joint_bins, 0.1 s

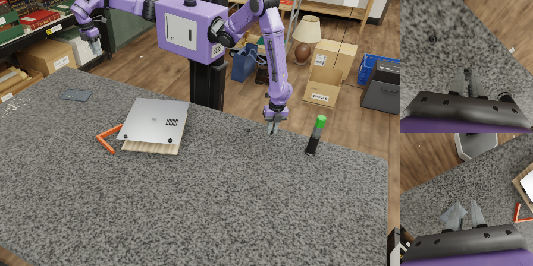R joints 112 78 80 117 -31 -120 84, 409 -310 227, -9 12 -99, 5 99 12, 23. L joints 159 36 -60 116 13 -27 -26, 222 588 51, 1 0 -100, -64 77 0, 15. Torso joints 699. Base. Camera 1252 940 919, -62 -45 -65, -60 80 1

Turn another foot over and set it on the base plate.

123 124 126 119 142 137 126 61 129 113 127 133 142 112 124 26 128 128 128 128
